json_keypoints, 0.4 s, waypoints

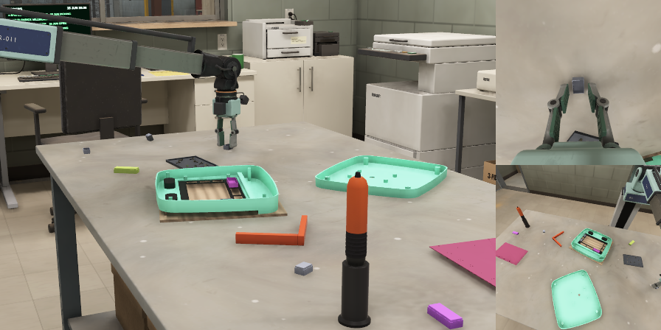R 874 173 25, -1 0 -100, 56 -83 0, 34. Base. Camera 70 -1856 473, 38 89 -23, 92 -40 -1
{"arm": {"points": [874.3, 173.1, 144.8, 858.6, 195.6, 24.9, 888.6, 151.0, 24.6]}, "base": [0.0, 0.0, 0.000]}

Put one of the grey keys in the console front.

{"arm": {"points": [874.1, 173.3, 142.9, 863.5, 188.2, 23.0, 883.5, 158.5, 22.8]}}
